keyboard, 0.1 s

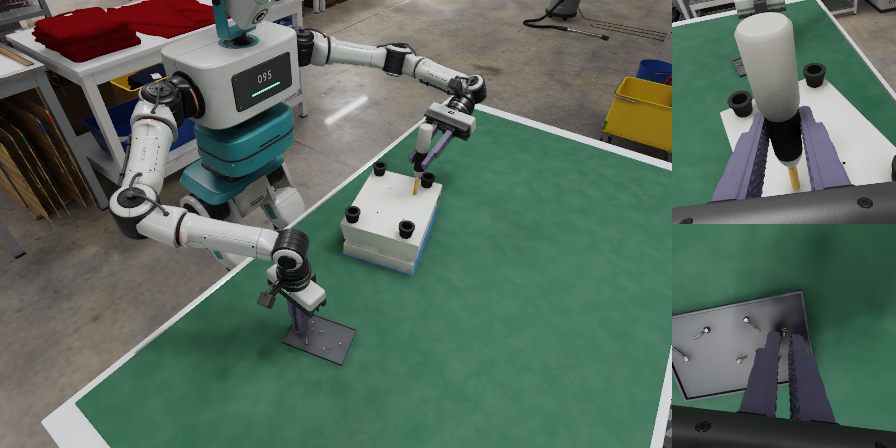R -81 817 531, 1 100 2, -74 0 67, 10. L 220 620 905, -61 46 -65, -73 0 69, 29. Base. Camera 840, 0 68 73, 100 0 0

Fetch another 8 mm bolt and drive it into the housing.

R> f3 L> x29
